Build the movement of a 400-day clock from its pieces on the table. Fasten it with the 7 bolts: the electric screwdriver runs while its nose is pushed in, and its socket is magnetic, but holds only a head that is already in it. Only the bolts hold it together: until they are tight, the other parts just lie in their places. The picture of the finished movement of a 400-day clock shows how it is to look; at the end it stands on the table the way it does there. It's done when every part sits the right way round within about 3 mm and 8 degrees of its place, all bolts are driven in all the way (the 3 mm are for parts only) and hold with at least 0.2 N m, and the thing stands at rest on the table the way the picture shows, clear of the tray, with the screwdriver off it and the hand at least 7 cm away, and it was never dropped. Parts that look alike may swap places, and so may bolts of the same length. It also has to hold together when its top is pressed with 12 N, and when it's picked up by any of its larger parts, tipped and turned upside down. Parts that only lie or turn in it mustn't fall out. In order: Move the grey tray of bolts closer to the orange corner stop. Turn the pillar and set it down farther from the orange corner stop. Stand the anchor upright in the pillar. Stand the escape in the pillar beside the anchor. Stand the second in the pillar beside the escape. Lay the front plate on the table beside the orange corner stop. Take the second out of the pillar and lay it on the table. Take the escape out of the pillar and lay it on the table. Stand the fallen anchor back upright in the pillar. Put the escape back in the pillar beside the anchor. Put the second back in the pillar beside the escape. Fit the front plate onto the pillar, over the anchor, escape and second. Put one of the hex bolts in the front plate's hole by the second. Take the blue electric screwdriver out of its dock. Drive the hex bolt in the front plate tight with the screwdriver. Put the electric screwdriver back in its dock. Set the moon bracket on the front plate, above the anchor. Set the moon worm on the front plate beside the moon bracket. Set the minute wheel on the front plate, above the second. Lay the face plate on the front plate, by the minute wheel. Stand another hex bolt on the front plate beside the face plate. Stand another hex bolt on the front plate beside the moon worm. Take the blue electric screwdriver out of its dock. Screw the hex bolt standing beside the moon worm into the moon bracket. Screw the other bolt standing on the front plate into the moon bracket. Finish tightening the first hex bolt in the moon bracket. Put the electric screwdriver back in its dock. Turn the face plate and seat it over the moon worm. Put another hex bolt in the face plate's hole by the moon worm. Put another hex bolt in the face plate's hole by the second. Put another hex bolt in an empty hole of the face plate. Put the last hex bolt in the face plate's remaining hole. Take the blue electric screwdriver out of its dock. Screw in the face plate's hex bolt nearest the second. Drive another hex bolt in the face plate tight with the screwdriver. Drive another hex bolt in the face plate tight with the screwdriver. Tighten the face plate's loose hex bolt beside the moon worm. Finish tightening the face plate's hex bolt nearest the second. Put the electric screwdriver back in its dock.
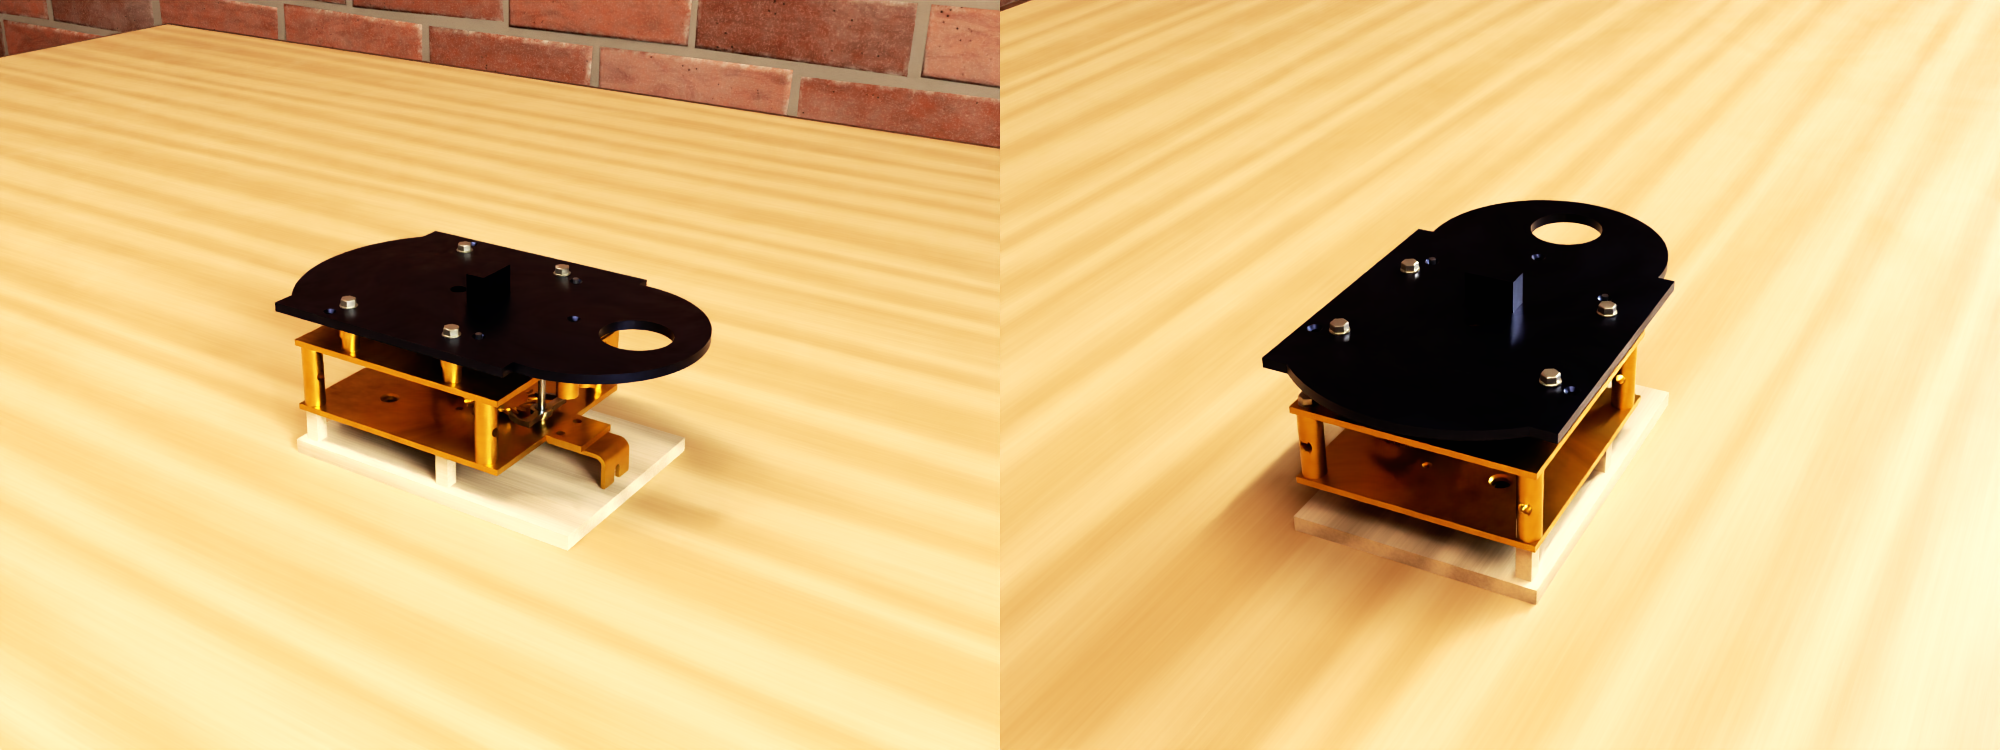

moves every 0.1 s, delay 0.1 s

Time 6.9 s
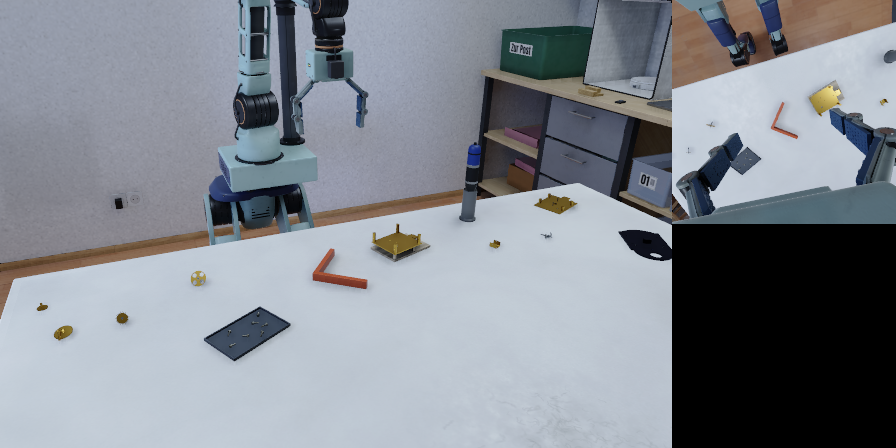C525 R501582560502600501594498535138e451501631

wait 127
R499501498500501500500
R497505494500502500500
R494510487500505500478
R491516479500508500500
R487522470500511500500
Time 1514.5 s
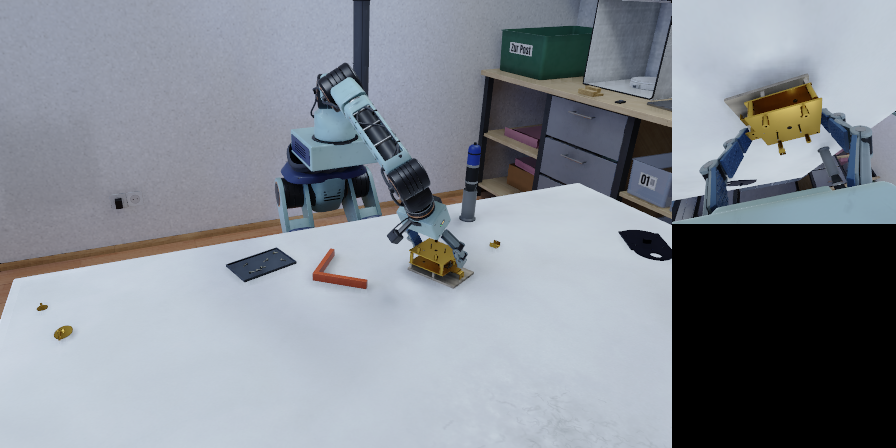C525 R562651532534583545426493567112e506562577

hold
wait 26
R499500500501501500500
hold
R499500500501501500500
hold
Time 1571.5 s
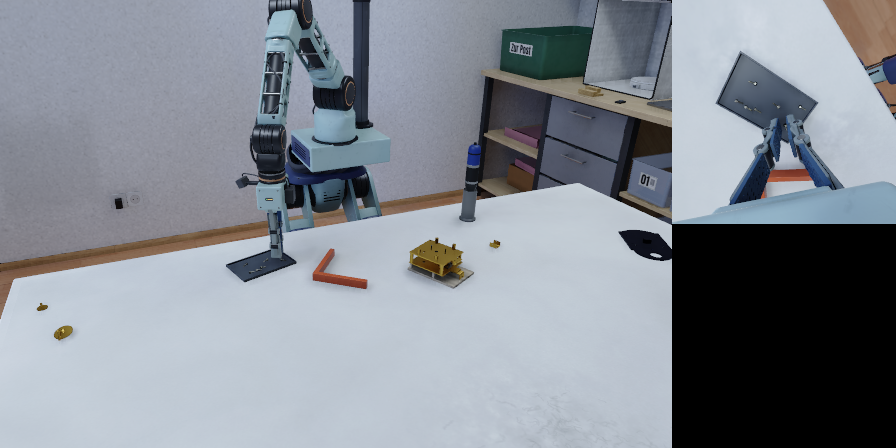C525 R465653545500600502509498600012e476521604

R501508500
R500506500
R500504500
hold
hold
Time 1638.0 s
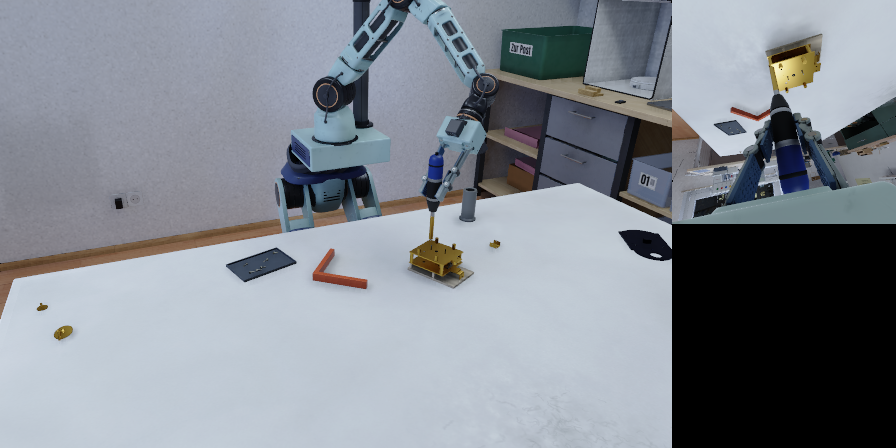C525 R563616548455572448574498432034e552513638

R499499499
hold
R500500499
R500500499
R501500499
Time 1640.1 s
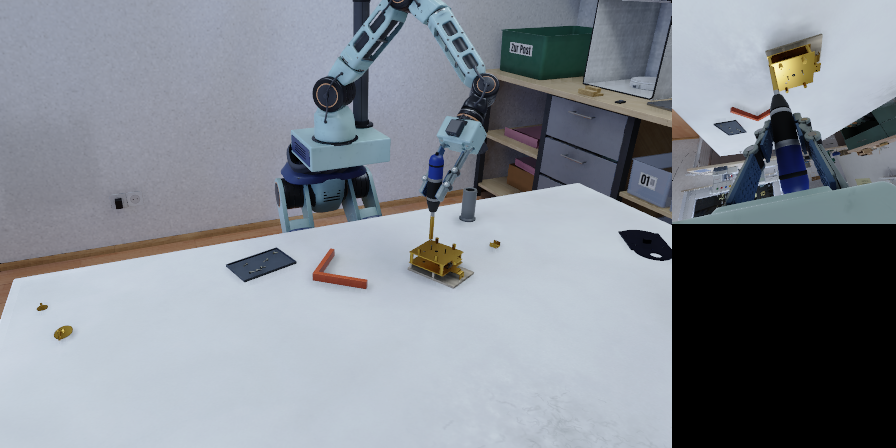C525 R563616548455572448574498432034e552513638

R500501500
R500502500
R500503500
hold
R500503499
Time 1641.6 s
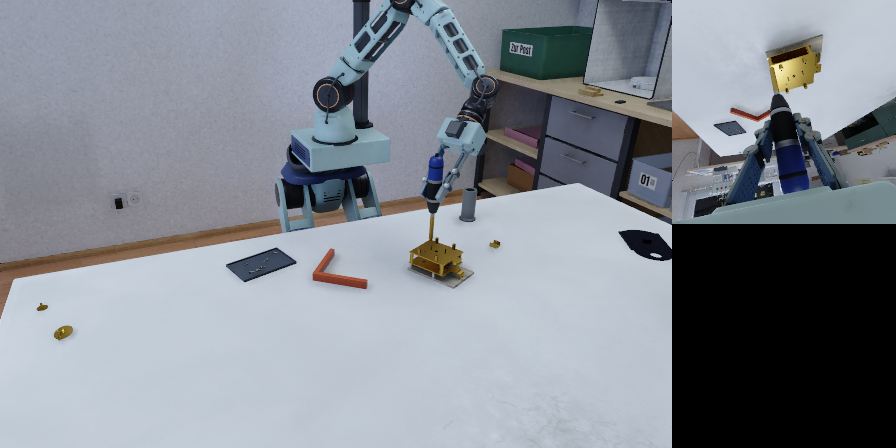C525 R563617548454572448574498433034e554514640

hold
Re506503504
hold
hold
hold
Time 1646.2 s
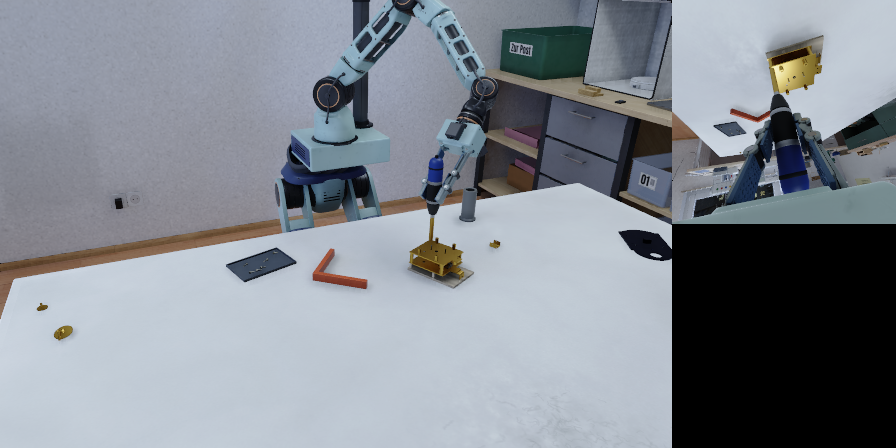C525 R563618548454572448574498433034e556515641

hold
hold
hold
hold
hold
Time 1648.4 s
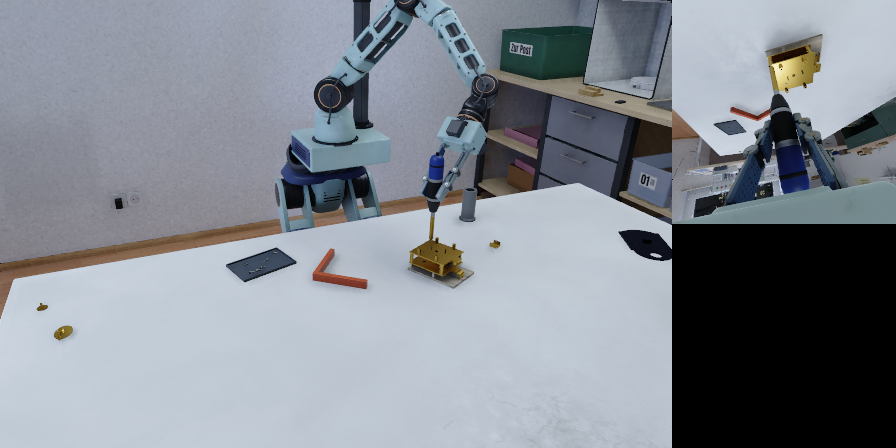C525 R564614548454572448574498433034e555514644

R499511499
R501513499
R500502501
hold
hold
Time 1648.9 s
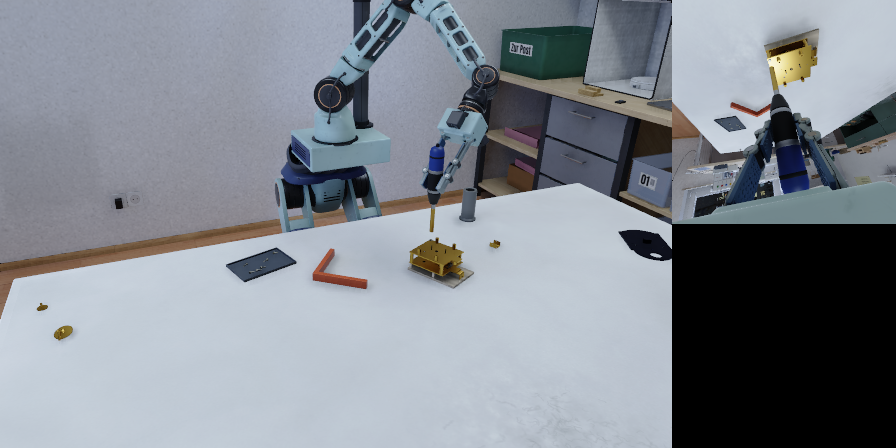C525 R563611548454572448574498432034e554513645

hold
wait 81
R500499501
R502497504
R505495508
R510490516
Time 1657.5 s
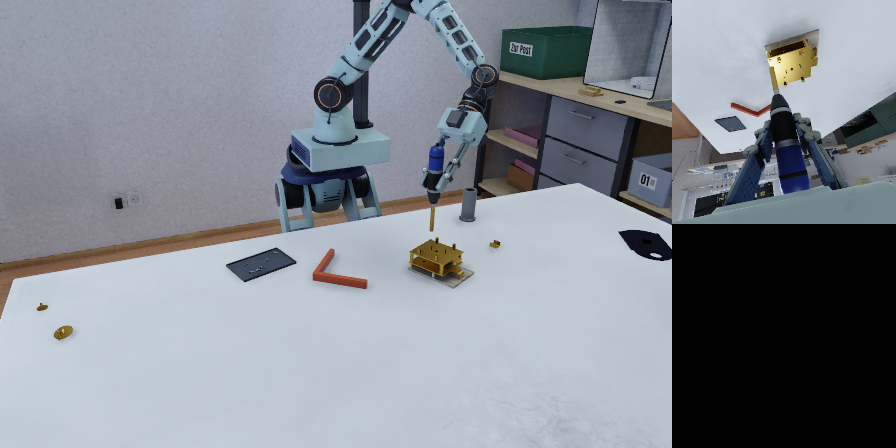C525 R563611548455572448574498432034e554512645

R515487523500499500500
R520484531
R523483537
R524484540500500501500
R524485540
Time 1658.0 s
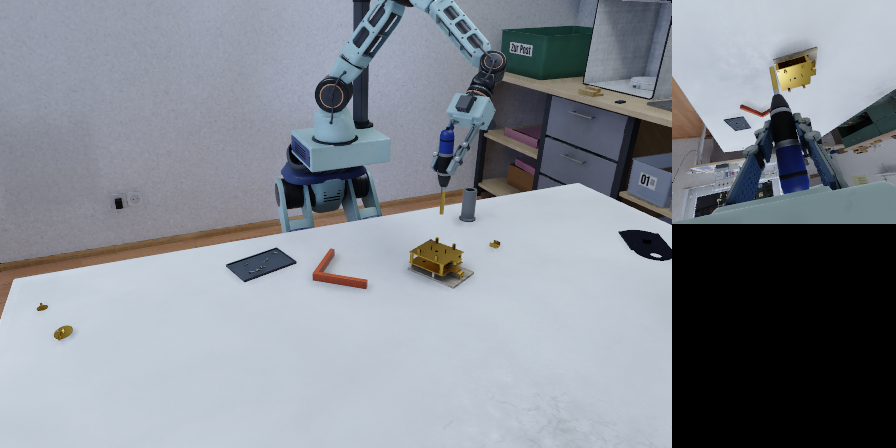C525 R572604562456572447575497433034e551509653

R525488540500499500500
R525490541
R525491541
R527492541500500501500
R527494541500499501500
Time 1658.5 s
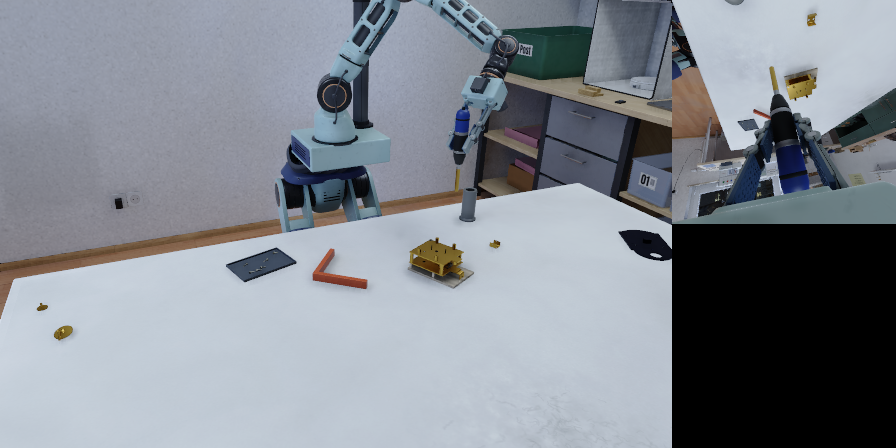C525 R584598582456572446576497435034e550507662

R526497541
R521502535
R517507528500500500500
R512511520
R508512512
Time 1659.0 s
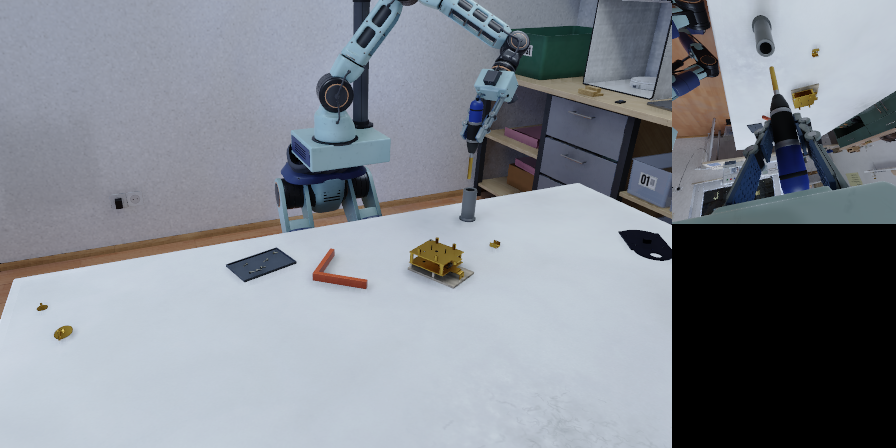C525 R597597603456572446576498435034e554510669

R504511505
R501507501
R499503500
hold
hold
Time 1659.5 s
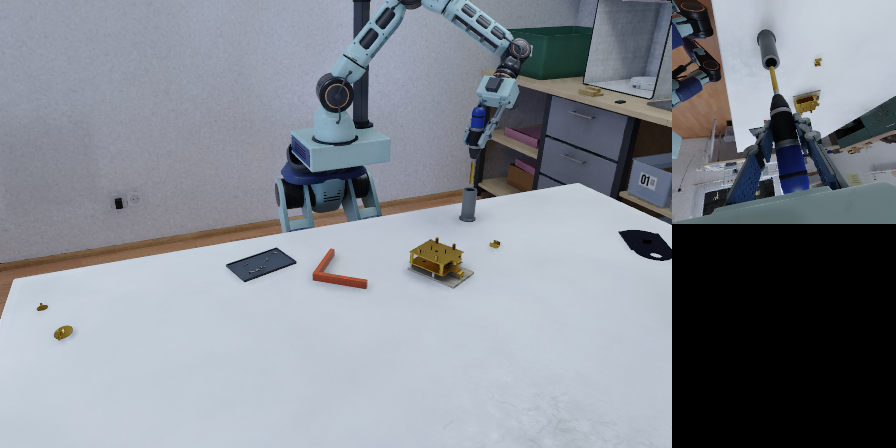C525 R600603607456572446576498435034e557512670

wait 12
R500501500
R500504500
R500509500
R501515499
R501521499
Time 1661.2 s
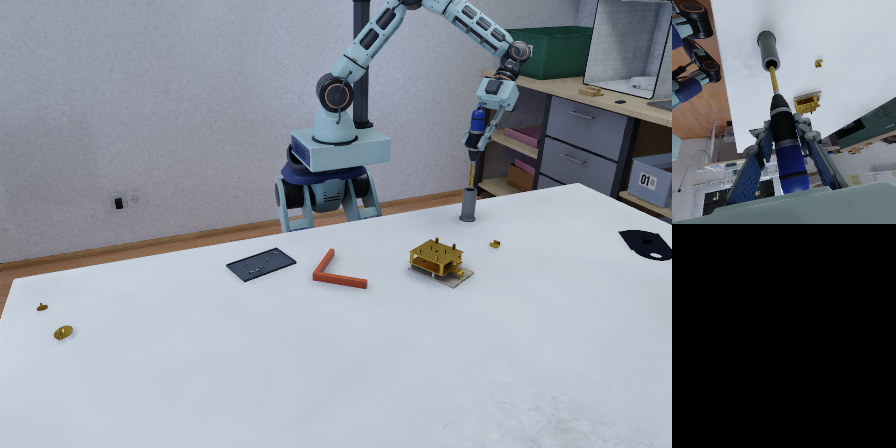C525 R600605607456572446576498435034e558513670

R500525500500499500500
R499528501
R500527501
R500524501
R500518500
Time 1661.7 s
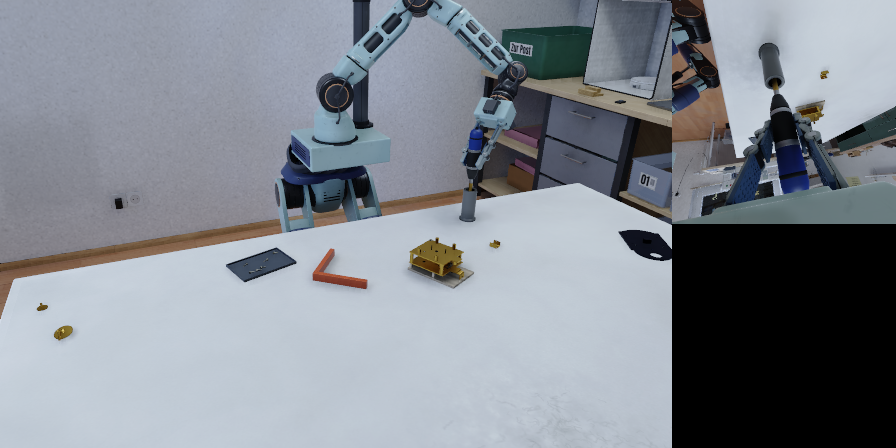C525 R600620607456571445577498436034e564518670

R500513500
R500508500
R501503501
R500500501
hold
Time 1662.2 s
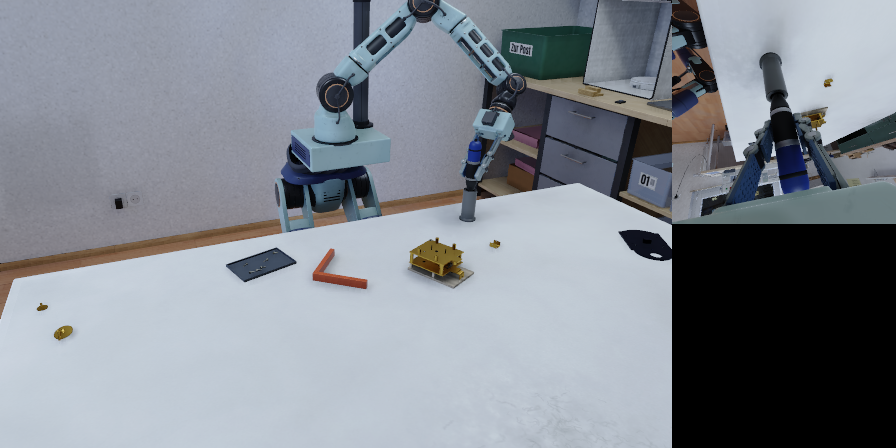C525 R600626607456572445577498436034e567521670

R500499500
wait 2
R500501500
R500503500
R500503500
R500503500
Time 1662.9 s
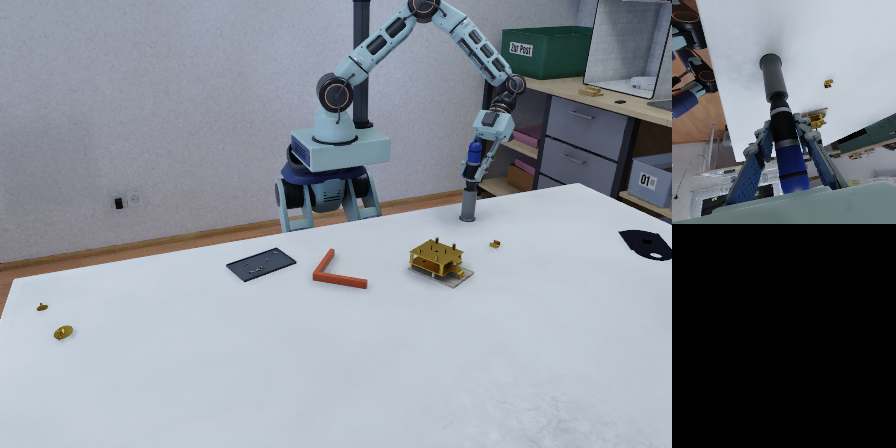C525 R600627607456572445577498436034e567522670

R500504500
R500504501
R500503500
R500499500
hold
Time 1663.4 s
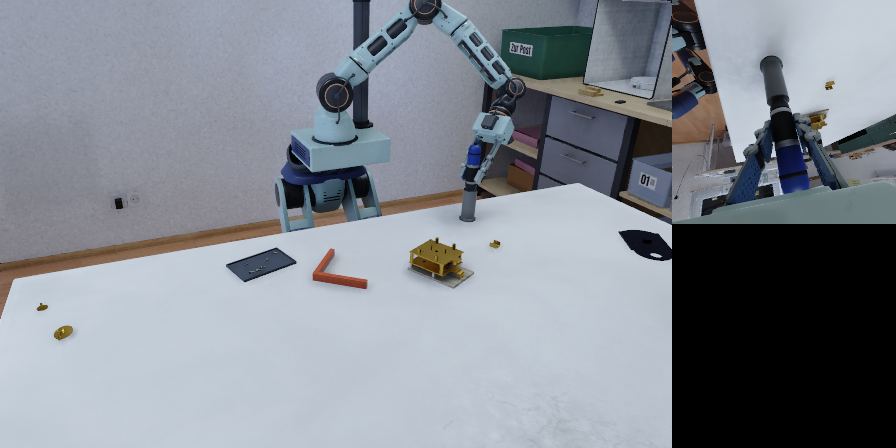C525 R600629607456571445577498436034e568523670

hold
hold
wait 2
R500500500500500500514
R500500500500500500504
hold
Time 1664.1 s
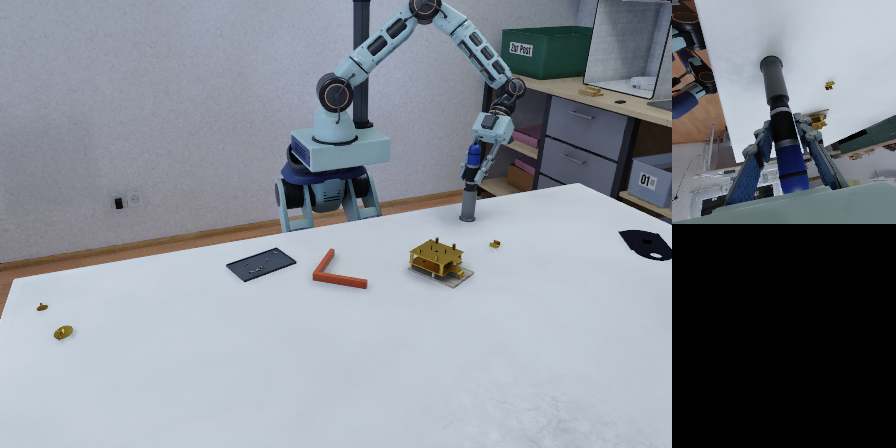C525 R600629607456572446577498436042e568523670

hold
R500500500500500500527
hold
hold
hold
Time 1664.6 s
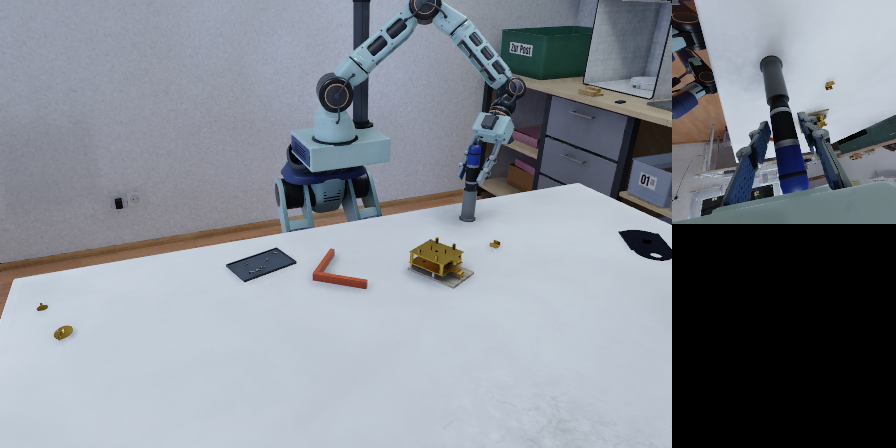C525 R600629607456572446577498436050e568523670

hold
R501499501
R502498502
R504494505
R507488509
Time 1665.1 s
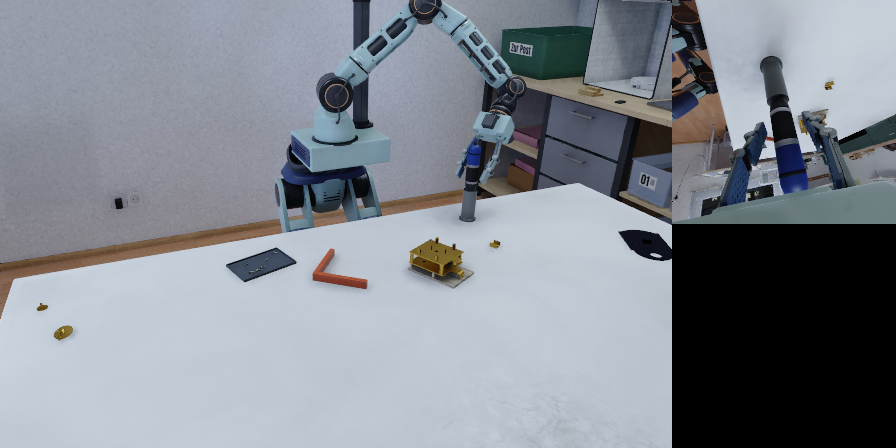C525 R601628607456572446577498436063e568523670

R511482513
R513479516
R514478517
R513479516
R510484512
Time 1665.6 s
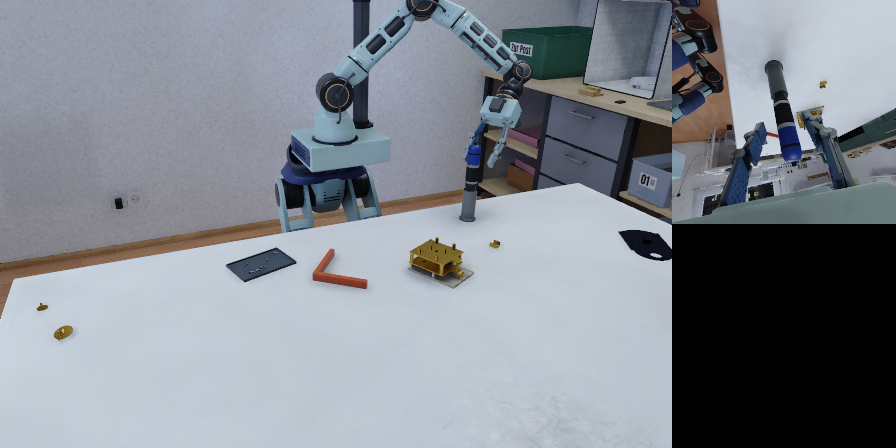C525 R607618615457572446577498436063e566521673

R506490508
R504495504
hold
hold
hold
hold
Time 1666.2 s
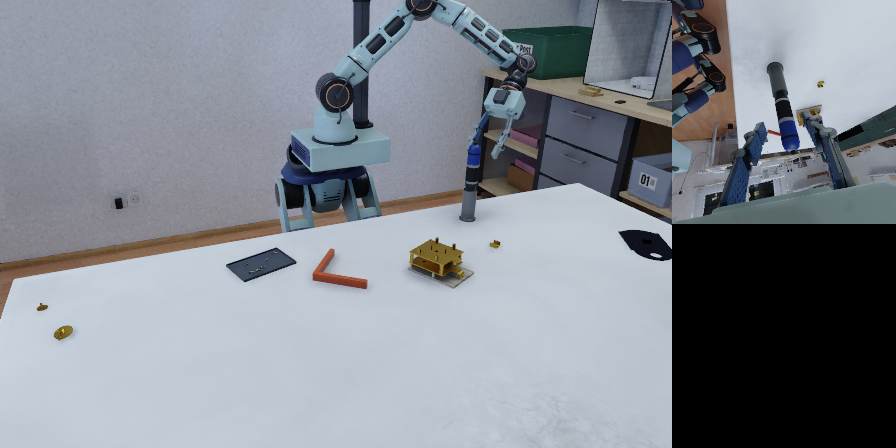C525 R610614618456572446577498436063e566520674

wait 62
R499496499
R498491498502499500500
R496482496504496501500
R493472494507494502472
R489464492510491502500
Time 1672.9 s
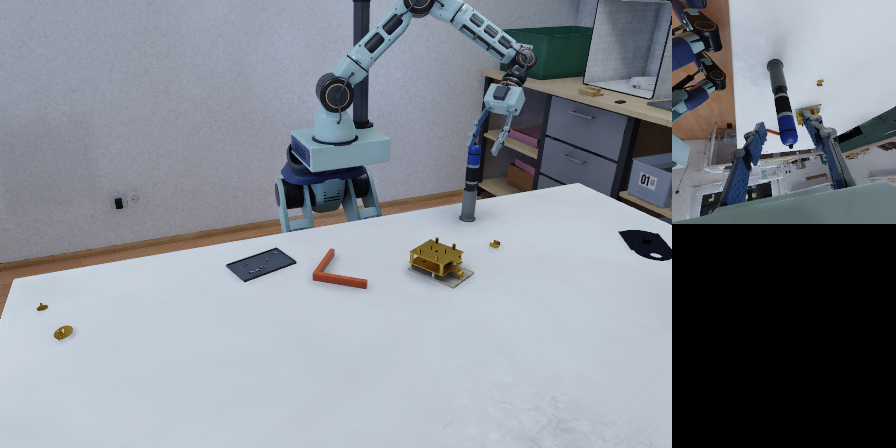C525 R609611618457573446578499437063e563517673

R486458488513488502500
R484459483516484503500
R484465479519480503500
R486477474521477502500
R488487469521474502500
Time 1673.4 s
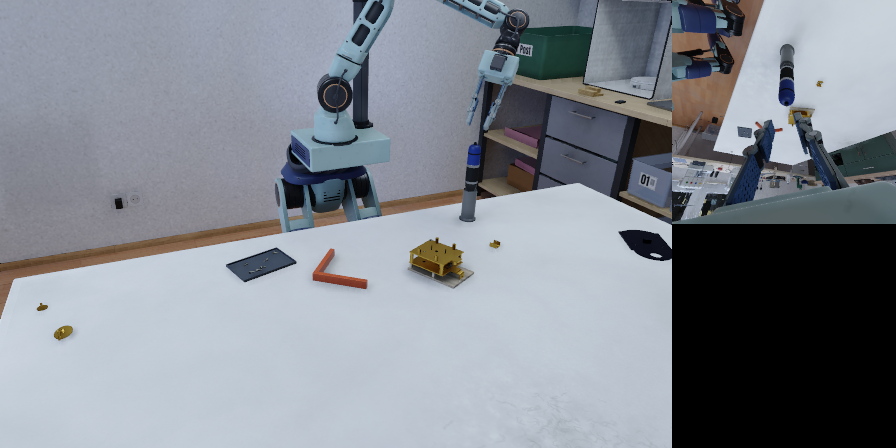C525 R602591611466583456590515459036e544504664

R493502465520474501500
R498515465518474499500
R503525465516476498500
R505531466513478498500
R509536467511480497500
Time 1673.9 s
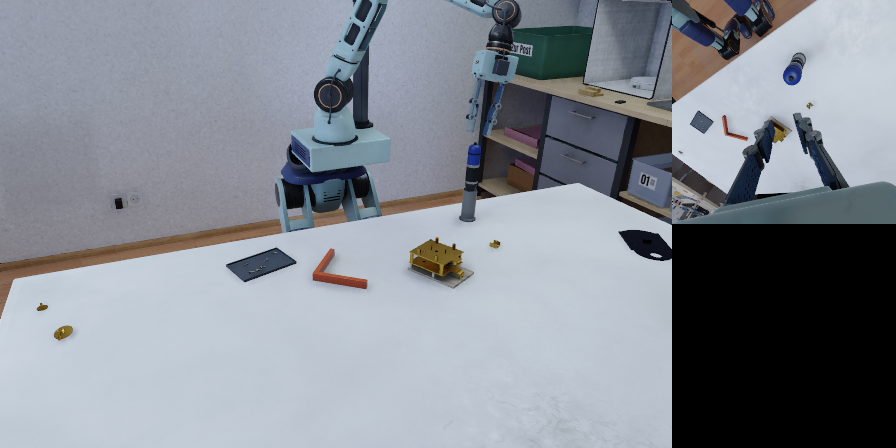C525 R598591592483596479596521517035e538502651

R510540469509482496500
R510542471508484496500
R510543474507485496500
R510542477506486496500
R509543478505488496500
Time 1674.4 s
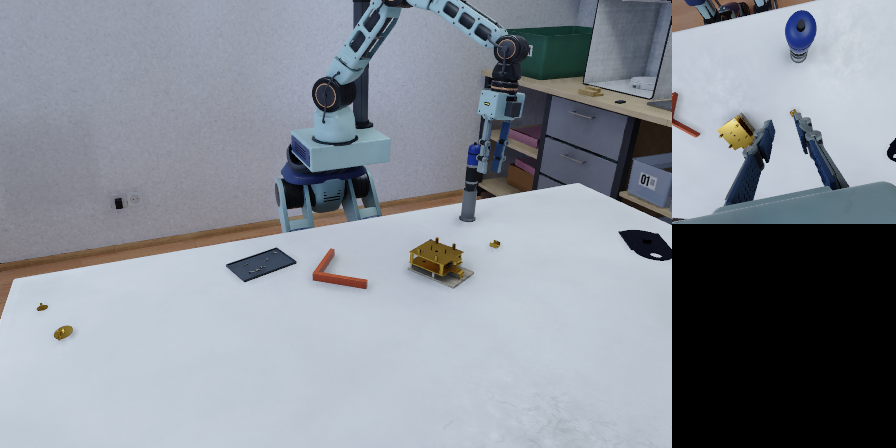C525 R603613576493600493586510550035e547511635

R508544480504489496500
R508546482503490496500
R506544486502492497500
R505541490502494498500
R503534494
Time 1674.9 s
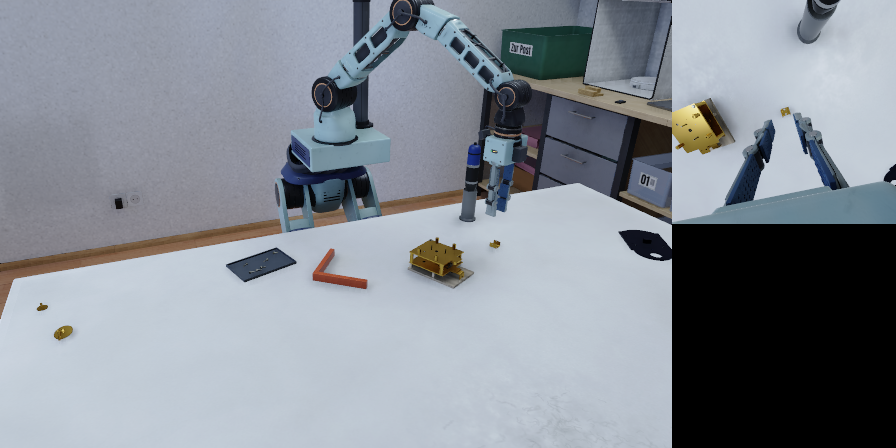C525 R606637565500600500575500566035e553525619

R502528497500498499500
R501518500500499499500
R501511500
hold
R500502500
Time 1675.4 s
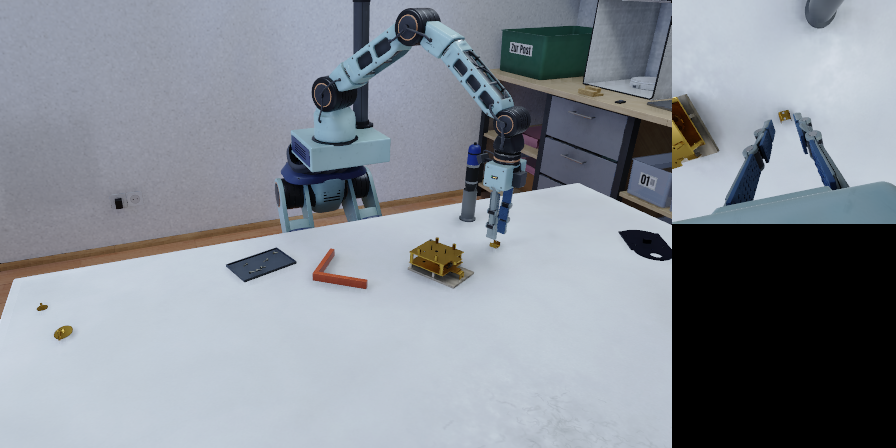C525 R607650564501600502573498569035e556532614

hold
R500500500
hold
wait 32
R500502500
R500504501
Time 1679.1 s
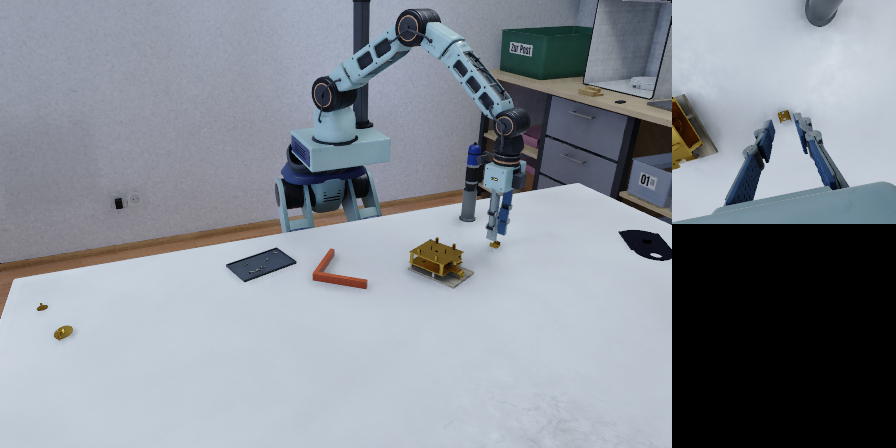C525 R607650564501600502573498569035e556532614

R500508501500500499500
R500511501
R500512501
R501511501
R501508500
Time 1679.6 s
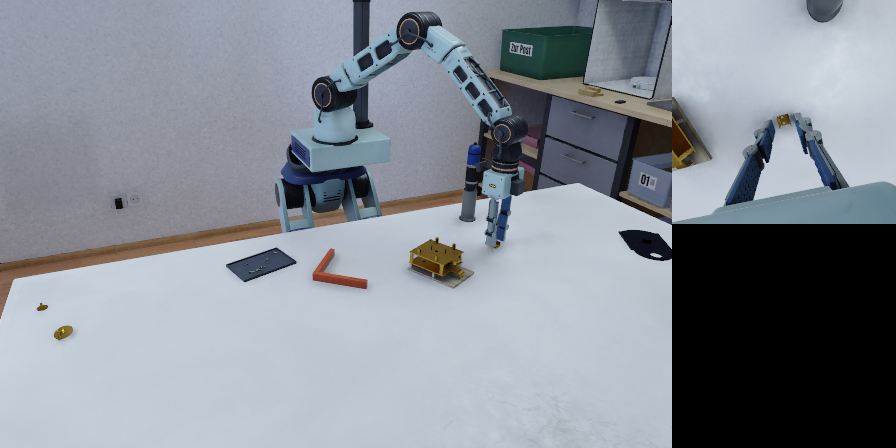C525 R607655564502600502573498569035e557534613

R500504499
R500502499
R500501500
hold
hold
hold
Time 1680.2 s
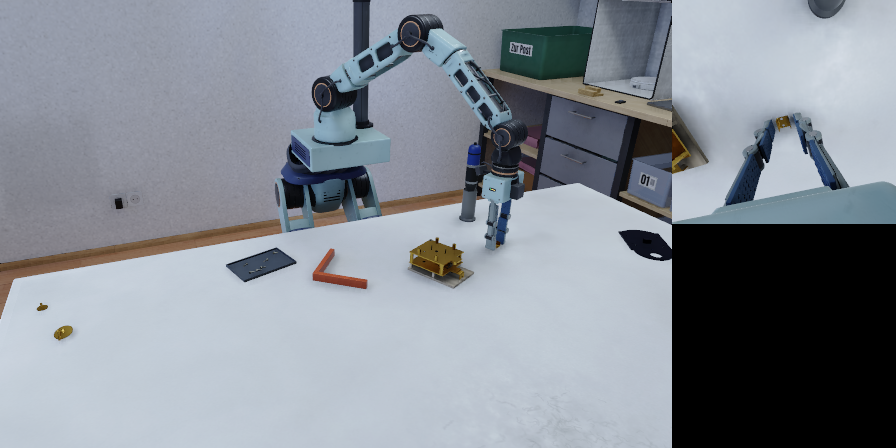C525 R608657564502600502573498569035e558535612

R500500500500500500473
hold
hold
hold
hold
hold
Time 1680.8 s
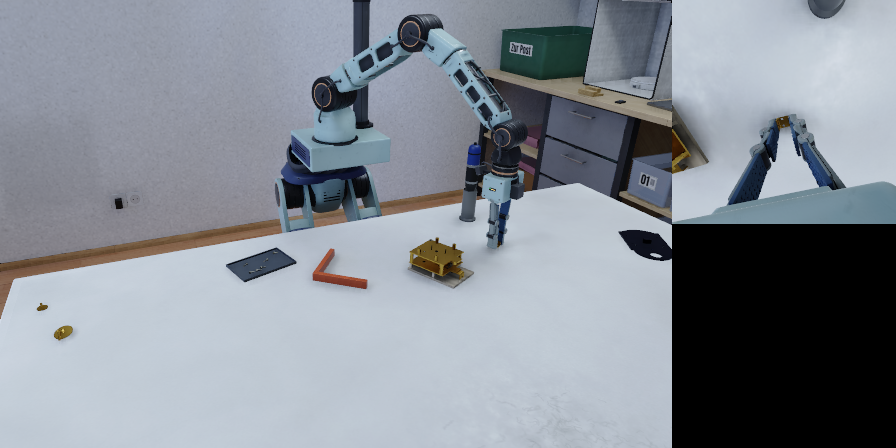C525 R608657564502600502573498569020e558535613

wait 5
R500499500
R500496500
R500491500
R500487500
R500485500
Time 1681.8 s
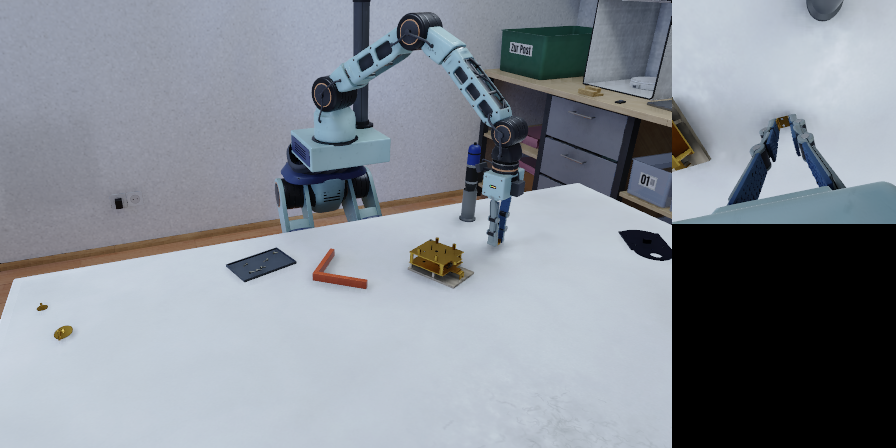C525 R608655564502600502573498569019e557534613

R500488500
R500491500
R500495500
hold
hold
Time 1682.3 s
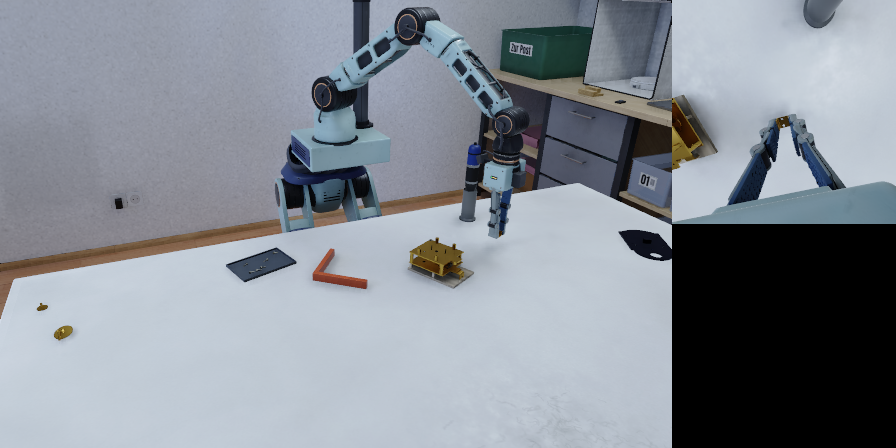C525 R608649564502600502573498569019e556531614

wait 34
R498497498500502500500
R496493496500505500500
R492486491501510500500
R487480485501517500500
R482475478500524500500
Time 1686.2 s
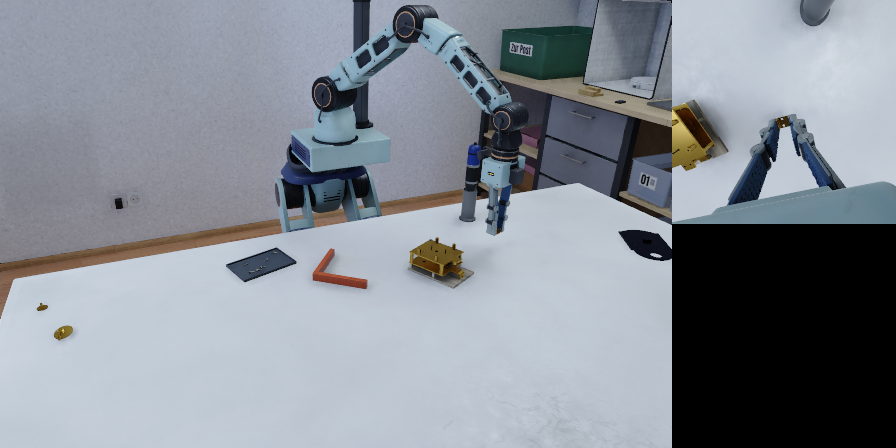C525 R605645561502600502580497560019e554530614

R476472473500529500500
R474474470501533501500
R473478468501535501500
R473485468500535501500
R473490469499534501500
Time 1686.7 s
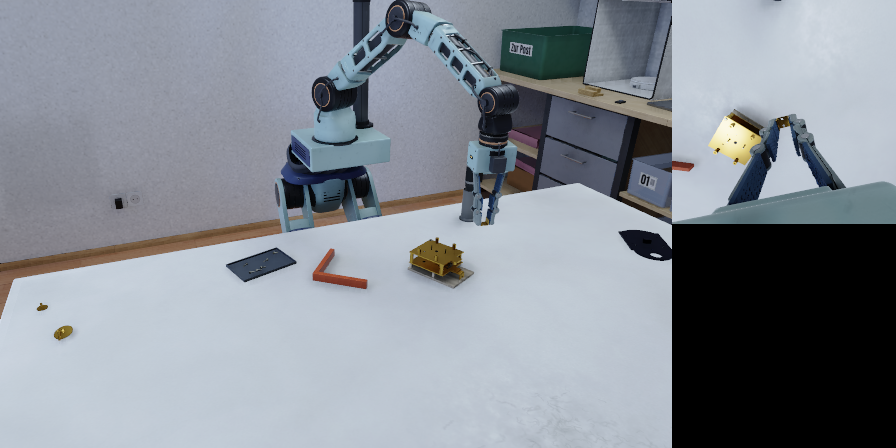C525 R593632545502600502600498505019e549527612

R472497468500535501500
R471503467500536500500
R474510471500532500500
R478515475499527501500
R484519481499520501500
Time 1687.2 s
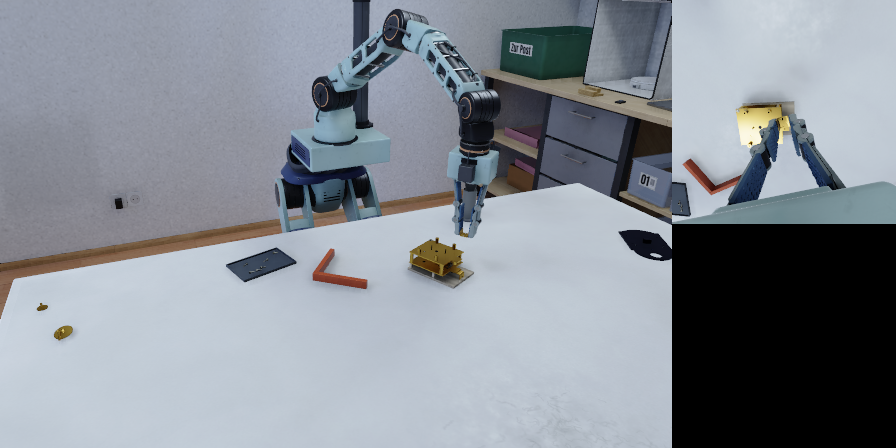C525 R579632529502600501586499449019e547533605

R491519489499512500500
R495515494499507500500e504510496
R498510498
R501505500
R500502500
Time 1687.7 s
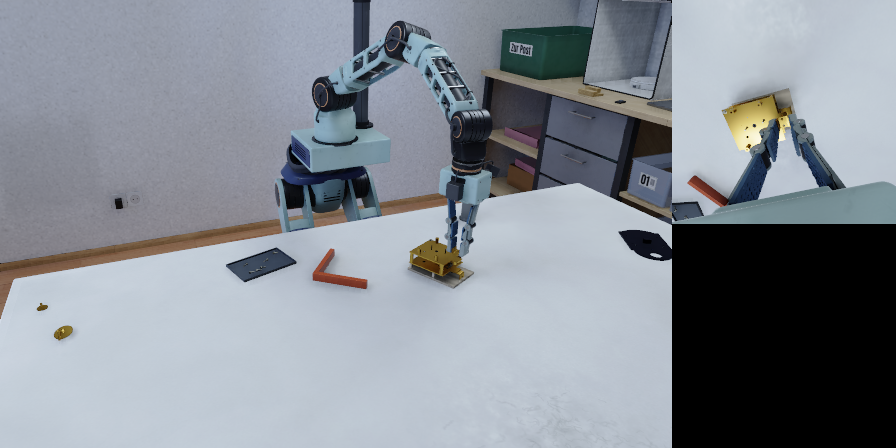C525 R575641523501600500572499431019e548540600

hold
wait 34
R500501500
R500502500
R500505500
R500506500
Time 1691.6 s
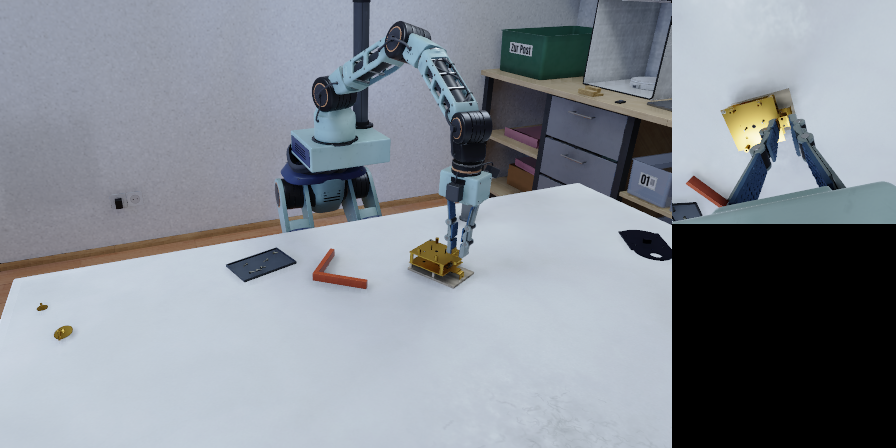C525 R575641523501600500573499431019e548540600

R500506500
R500504500
hold
hold
R500500500
